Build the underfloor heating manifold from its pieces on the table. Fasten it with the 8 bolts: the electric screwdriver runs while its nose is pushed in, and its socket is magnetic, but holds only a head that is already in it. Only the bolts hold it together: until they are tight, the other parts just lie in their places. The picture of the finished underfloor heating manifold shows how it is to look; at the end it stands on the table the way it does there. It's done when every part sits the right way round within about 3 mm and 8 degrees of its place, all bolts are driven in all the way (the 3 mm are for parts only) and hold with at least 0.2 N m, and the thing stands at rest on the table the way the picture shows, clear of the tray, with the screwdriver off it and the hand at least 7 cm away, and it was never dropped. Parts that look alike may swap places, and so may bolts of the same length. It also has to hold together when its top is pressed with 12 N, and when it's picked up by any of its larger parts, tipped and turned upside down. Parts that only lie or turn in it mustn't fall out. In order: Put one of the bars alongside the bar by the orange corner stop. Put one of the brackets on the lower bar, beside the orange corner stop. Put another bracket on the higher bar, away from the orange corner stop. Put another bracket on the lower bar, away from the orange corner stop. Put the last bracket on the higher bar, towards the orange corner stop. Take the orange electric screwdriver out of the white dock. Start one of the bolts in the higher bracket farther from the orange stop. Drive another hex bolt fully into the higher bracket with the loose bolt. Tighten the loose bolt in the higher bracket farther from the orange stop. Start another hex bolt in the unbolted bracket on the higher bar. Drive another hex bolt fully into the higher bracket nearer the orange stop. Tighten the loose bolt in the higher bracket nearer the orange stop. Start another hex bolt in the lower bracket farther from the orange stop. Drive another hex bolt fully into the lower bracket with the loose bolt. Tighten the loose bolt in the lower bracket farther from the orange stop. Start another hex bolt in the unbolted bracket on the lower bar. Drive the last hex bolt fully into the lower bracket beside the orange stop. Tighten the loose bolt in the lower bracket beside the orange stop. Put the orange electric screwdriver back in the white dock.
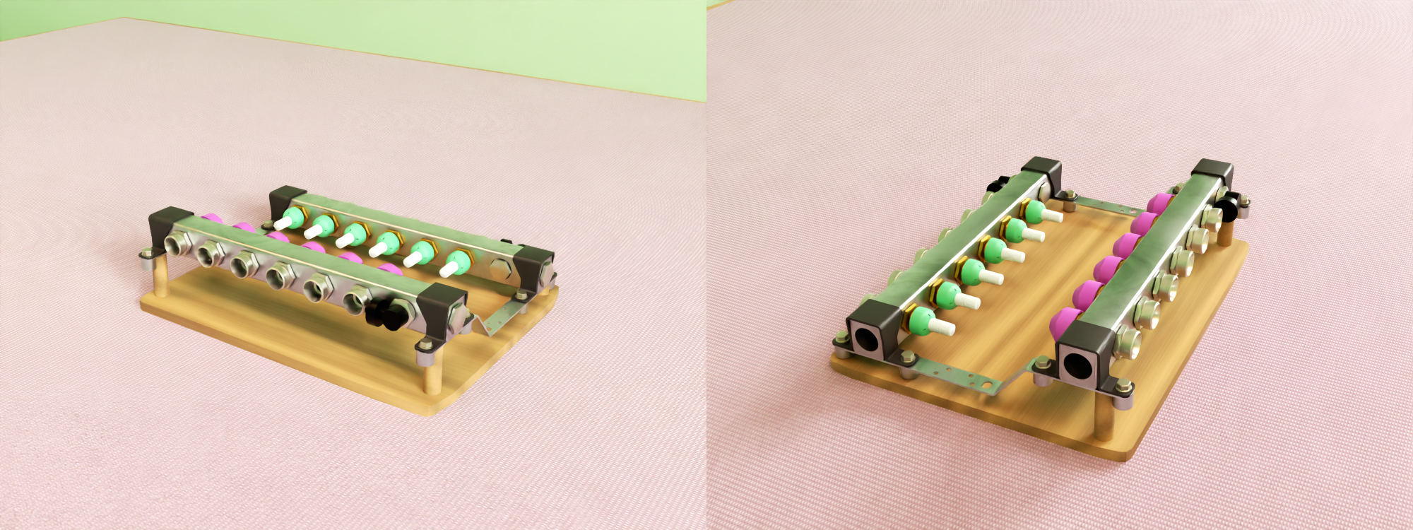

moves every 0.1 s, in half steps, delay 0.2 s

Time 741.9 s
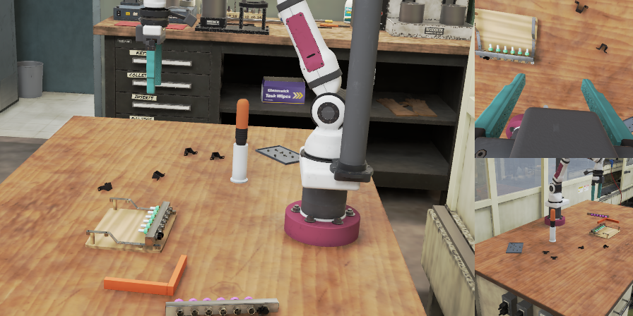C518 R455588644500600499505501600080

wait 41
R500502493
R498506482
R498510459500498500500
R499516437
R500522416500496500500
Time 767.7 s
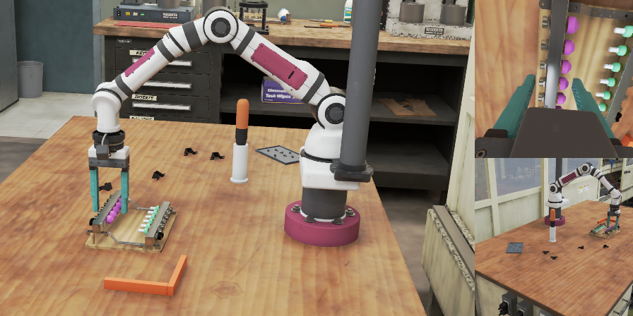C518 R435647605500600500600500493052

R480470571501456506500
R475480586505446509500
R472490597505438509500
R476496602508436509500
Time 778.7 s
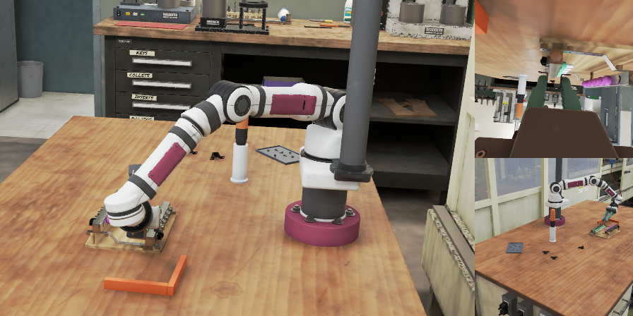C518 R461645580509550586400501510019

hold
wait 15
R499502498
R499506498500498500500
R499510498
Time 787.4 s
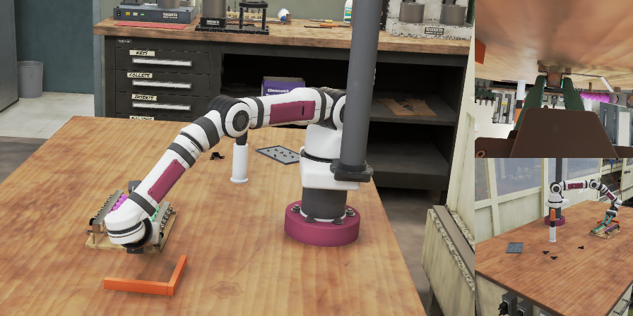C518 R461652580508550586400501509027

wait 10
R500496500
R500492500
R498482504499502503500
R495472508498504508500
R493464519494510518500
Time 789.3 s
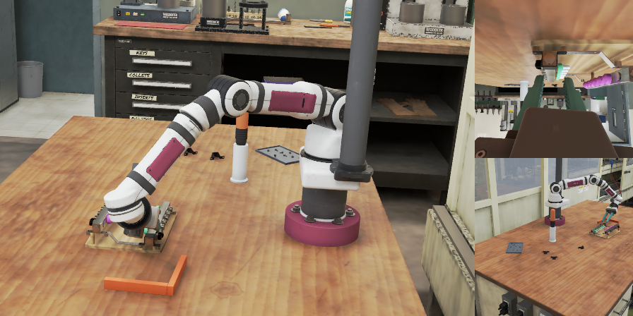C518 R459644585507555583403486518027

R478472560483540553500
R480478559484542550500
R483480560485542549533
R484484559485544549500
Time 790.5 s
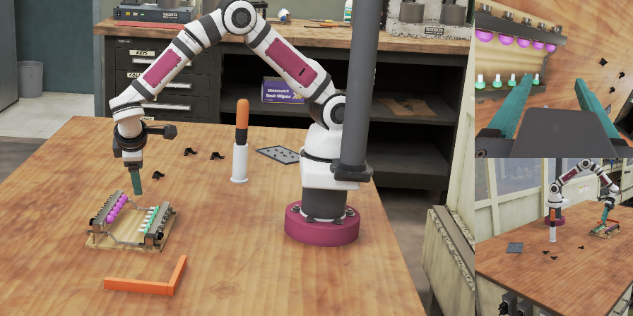C518 R449634619501582557502443582060

R497500553490556534500
R497500553492558533500
R496500551493558530500
R495500550493558528500
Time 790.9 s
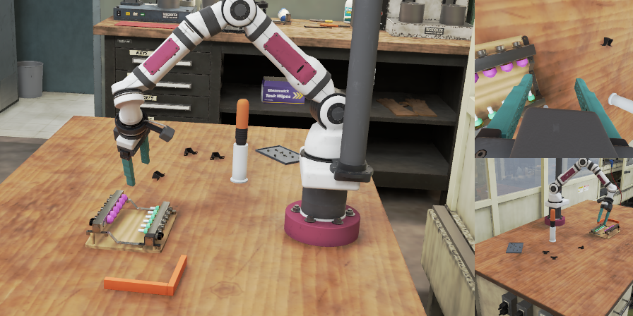C518 R448634630501587550547456576060

R495500550493560528500
R497502549495560526500
R497504549494560525500
R497508549495560522500
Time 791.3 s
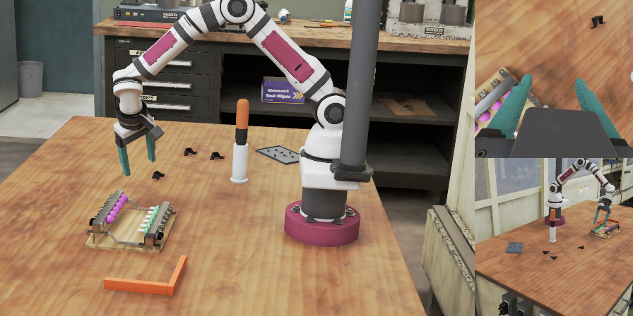C518 R447634641504590544582472549060

R499508548496562521500
R500508547496562521500
R500510547495564519500
R500510547496564517500
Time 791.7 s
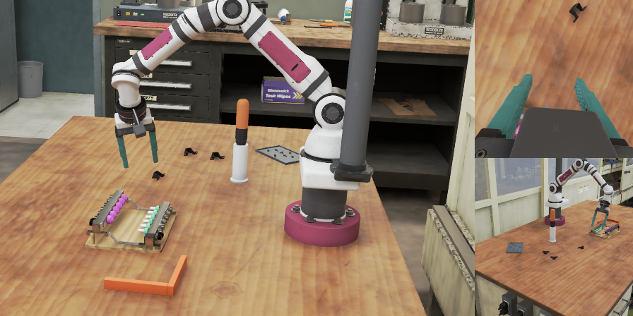C518 R447635651508592538599488509060

R502510546496564517500
R503510547498562515500
R503510547497564514500
R504512545497564511500
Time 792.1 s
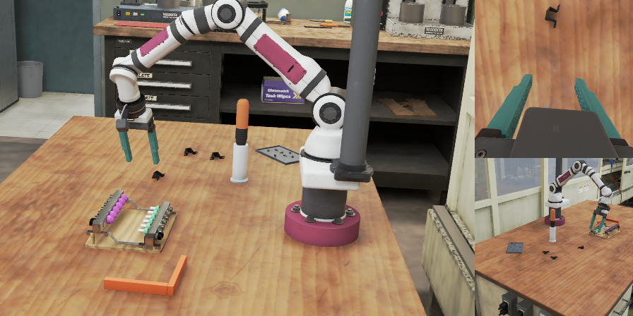C518 R447637660513595530593499464060

R506514544497564511500
R507516545497564511500
R508516547496564509500
R509520546497564507500
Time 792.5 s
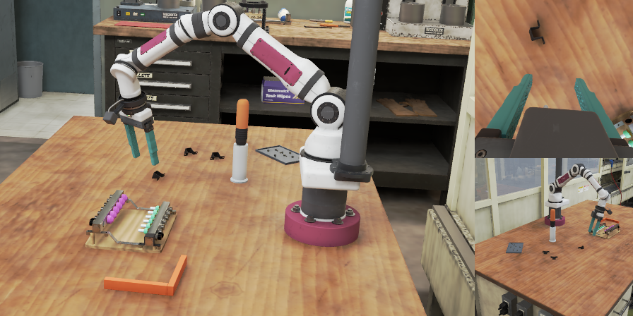C518 R448640670517596520567504426060

R508522544497566507500
R508524544497566507500
R509526546498566504500
R510526543497560502500
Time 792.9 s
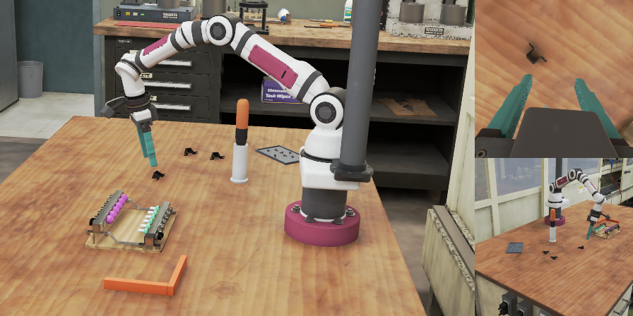C518 R450644679519598508525504403060

R509524537497554502500
R506518529499542503500
R503512520499528503500
R502506511498514501500
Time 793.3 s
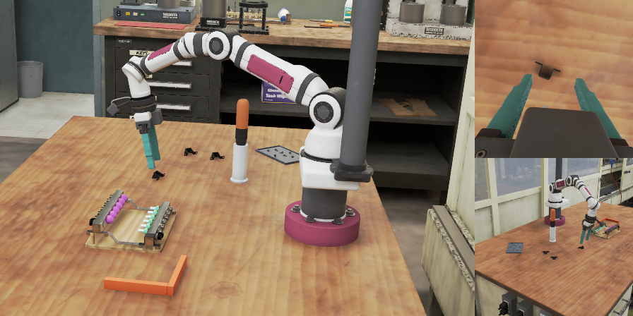C518 R452649687519598498483501401060

hold
hold
hold
hold
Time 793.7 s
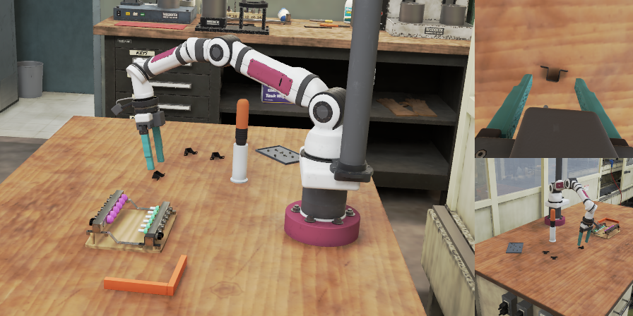C518 R452650689518598495474500403060

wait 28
R498500501500502500473
R498504501
R501510502503506501500
R501516502503510501500
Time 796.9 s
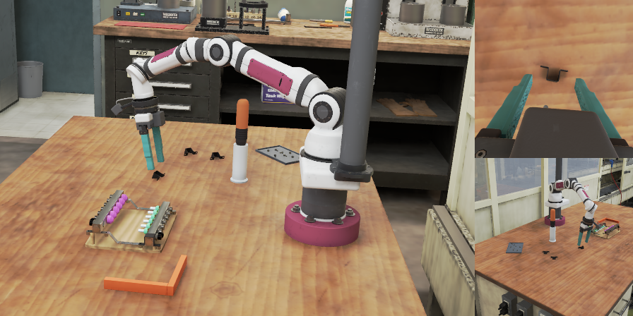C518 R452650689519598495473500404060

R501518502500512500500
R501522502500510500500
R502524499501508502500
R502520499
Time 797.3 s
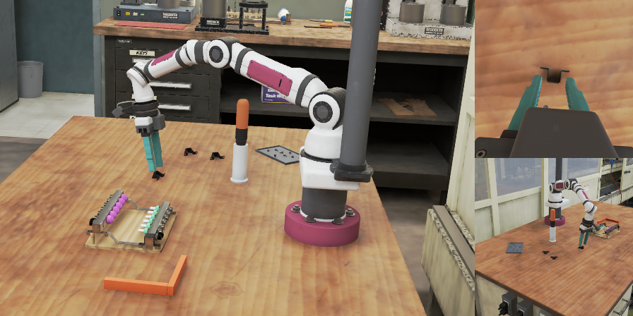C518 R452654689518598494467501406033

R503512498
R502508499
hold
R500502500
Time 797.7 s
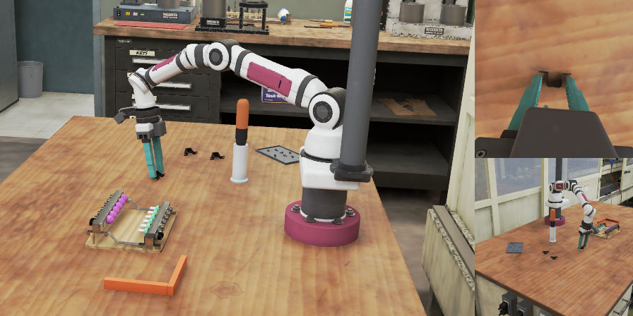C518 R453657689517598494465501407033

hold
R500500500500500500476
hold
hold
hold
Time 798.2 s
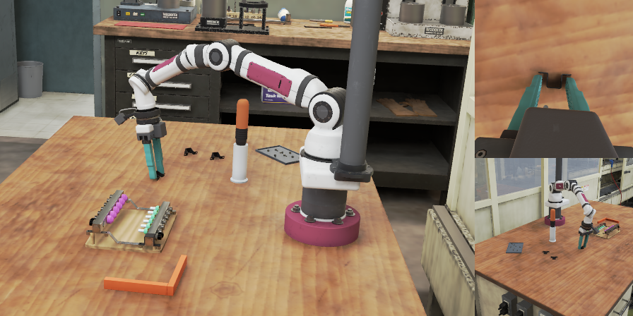C518 R453658689517598494465501406028

hold
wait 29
R500496500
R499492498500498500500
R496482490496492505500
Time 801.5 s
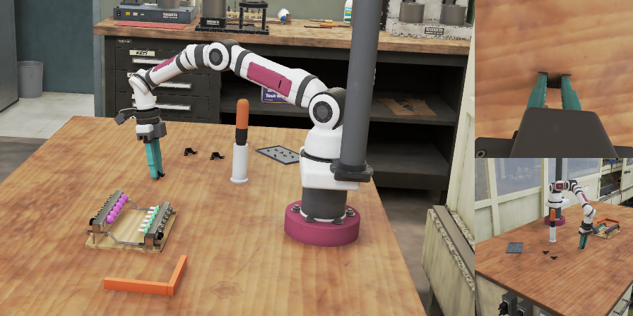C518 R453657689517598494465501406019

R491474477493484511500
R484468463486474520500
R480468449482464528500
R478466441478456532500
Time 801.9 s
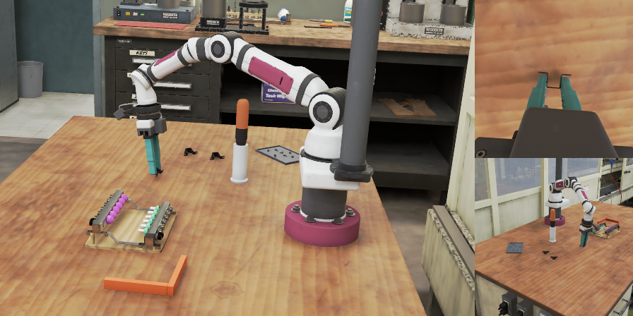C518 R451653685510599492475494403019

R476466435475452536500
R475470433474450537500
R475472433474450537500
R477474432474448537500
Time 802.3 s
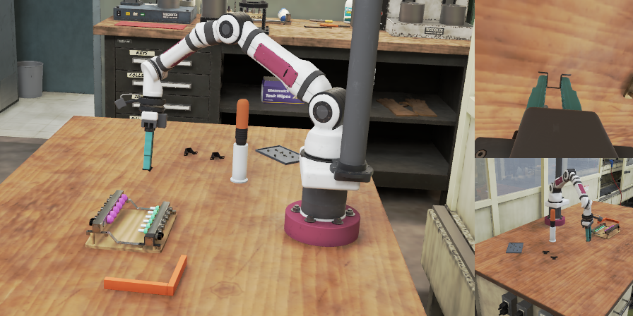C518 R446646672491597477511478403019

R481478430473448540500
R483480431473450540500
R484480432474450537500
R484482432474448537500
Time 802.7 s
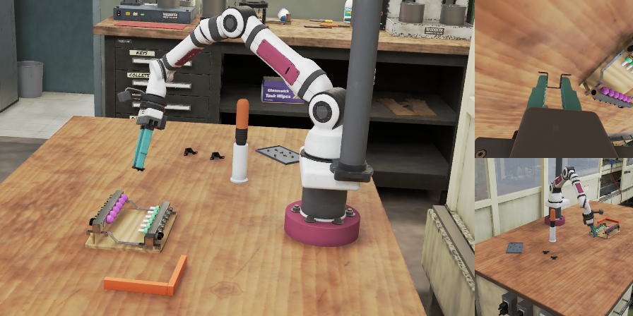C518 R442642658479587455551471419019

R485484429472448538500
R485488429473450540500
R487490428475450539500
R489494432474450537500
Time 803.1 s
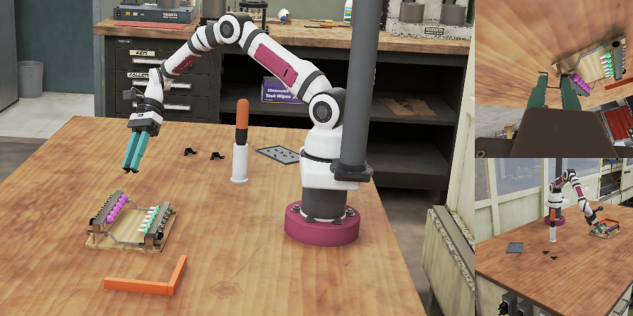C518 R439638643478571433582477448019

R490498434475452536500
R493506443479460531500
R494510456484470524500
R498510473489482513500
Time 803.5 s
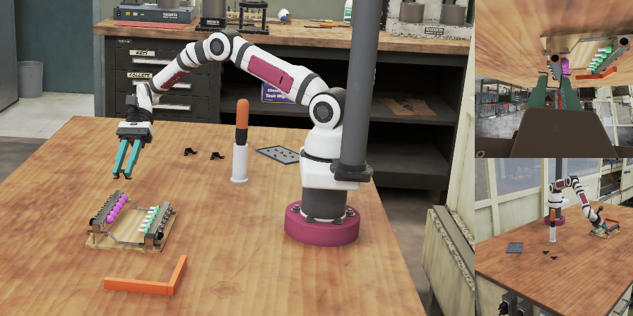C518 R437638630488555417598494481019

R499510487495490508500
hold
R500504500
hold
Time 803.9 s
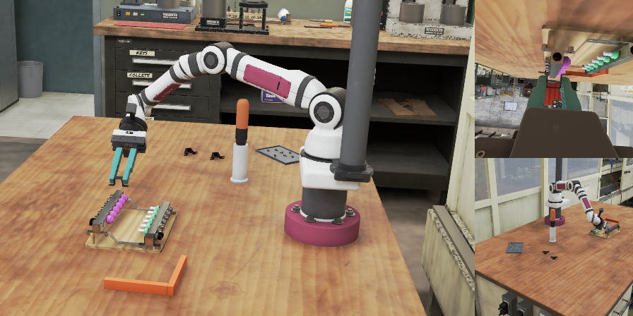C518 R436639626492550414600500491019

hold
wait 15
R500502500
R502506499
R503510501
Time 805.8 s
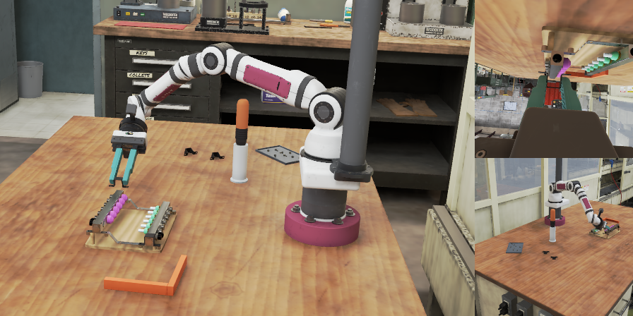C518 R436640626492550414600500491019

R501512502499500498500
R500512500
R499514498
R499516498
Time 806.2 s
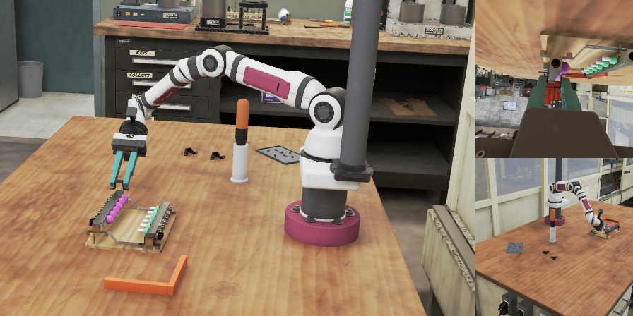C518 R437642626492550414600499491019

R499516498
R499516498
R500514500
R500512500
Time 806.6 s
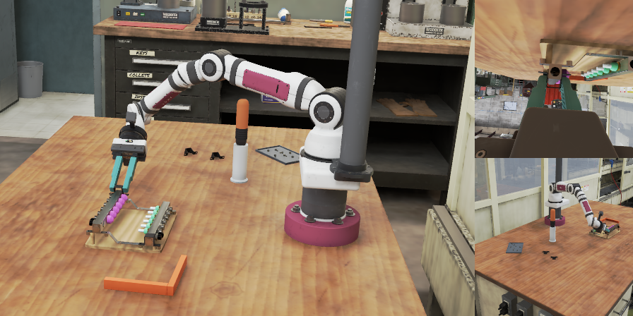C518 R436645626492550414600500491019

hold
R500504500
hold
hold
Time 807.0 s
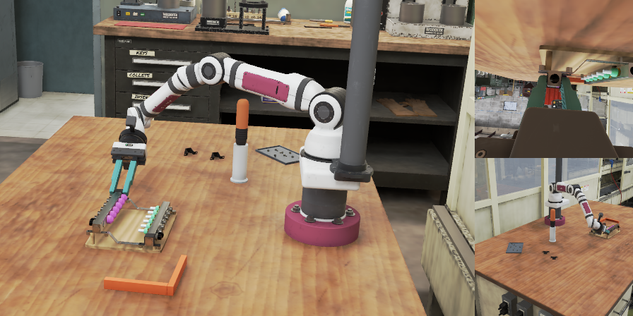C518 R436647626492550414600500491019

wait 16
R501502502
hold
R501500502
hold
hold
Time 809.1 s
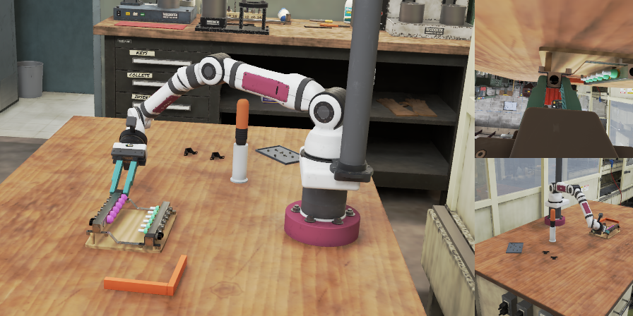C518 R437647626492550414600500491019

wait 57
R500500500500500500515
R500500500500500500508
hold
hold
hold
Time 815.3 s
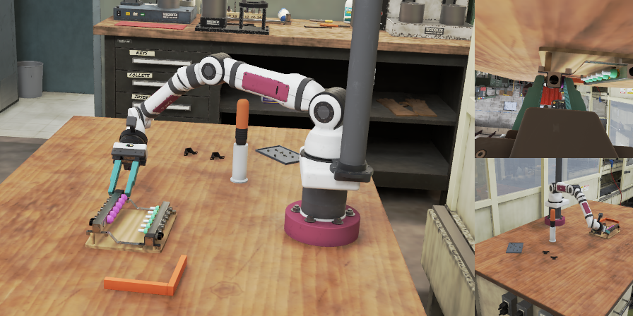C518 R437647626492550414600500491032

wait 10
R500494500
R499486503500502500500
R502476511501506497500
R506470525502512492500
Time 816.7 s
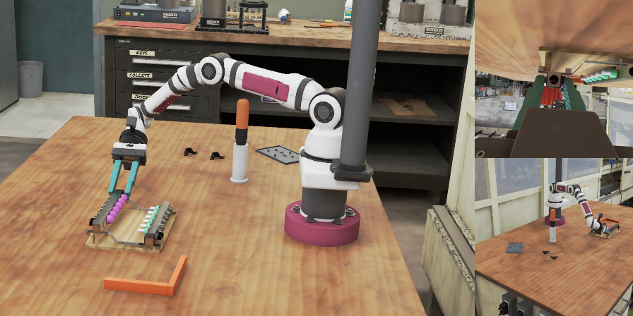C518 R437646626492550414600500491027

R509470546502524485500
R512472565503538477500
R516482584506548471500
R522492597507554465533
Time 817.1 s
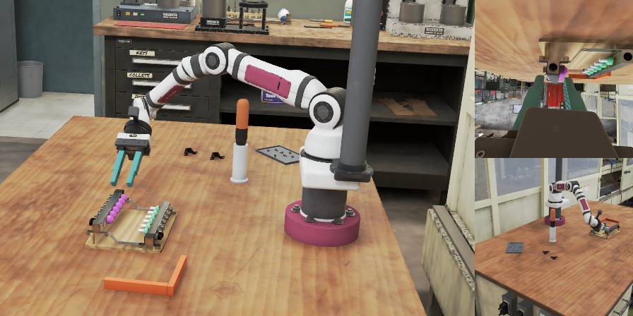C518 R438641633485552416597492478027

R527496601507556465500
R528496600507556465500
R531498601509556464500
R534500601508558463500
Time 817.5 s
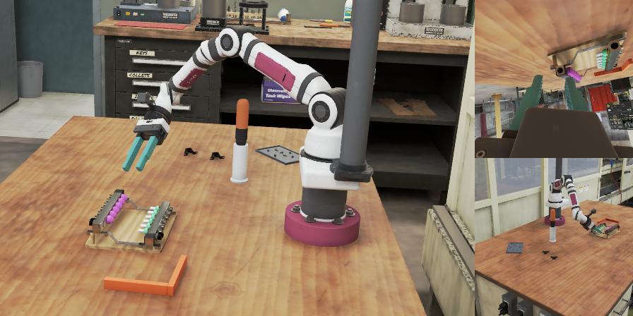C518 R443639653467561428577473442046

R537504599509558464500
R541506602509558464500
R545508604509558464500
R548510605509558464500
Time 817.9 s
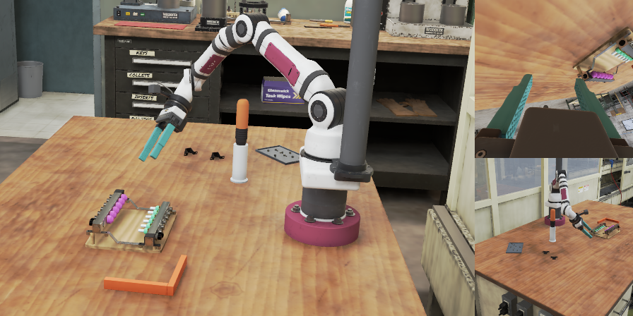C518 R450639674458573447539462416060

R551510602509558464500
R554510603509558464500
R556512599508558463500
R561514599509558461500
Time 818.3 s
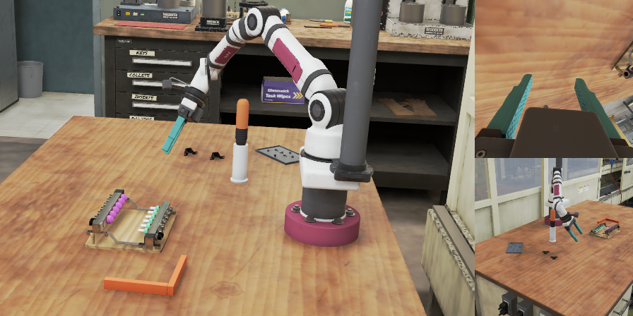C518 R460641695460586467492461408060

R564516597510558463500
R568518596510558463500
R569520594509558464500
R567522590509556464500
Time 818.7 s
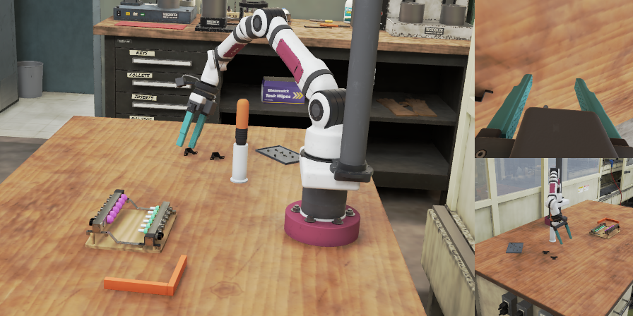C518 R473644715474595485447473419060

R561524580508550467500
R554524565508542471500
R539518544506530480500
R523512526504518488500
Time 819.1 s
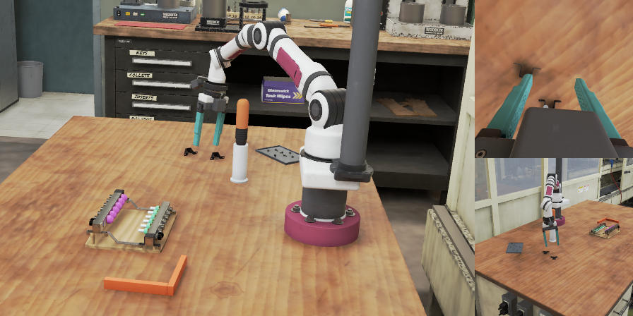C518 R487648732493600495417492445060

R508506514503508493500
hold
hold
R500500500
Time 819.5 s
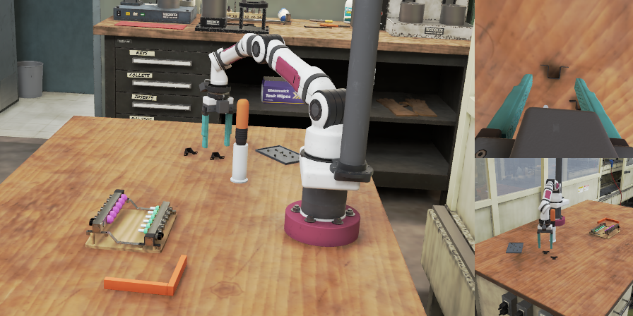C518 R491650737500600498411499455060

hold
hold
hold
hold
